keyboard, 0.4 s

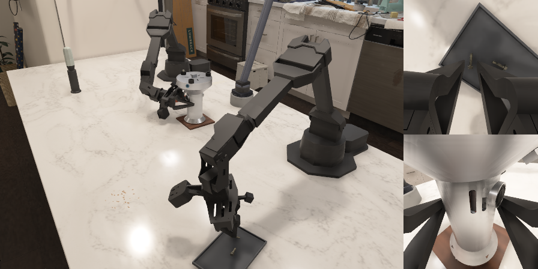R -29 481 1097, 94 13 -31, -31 1 -95, 61. L 68 538 510, 22 97 -2, -10 0 -100, 16. Camera 565, 0 49 87, 100 0 0

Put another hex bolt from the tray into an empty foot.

R> x4 L> a8 r13 w2 k2 e1 l21
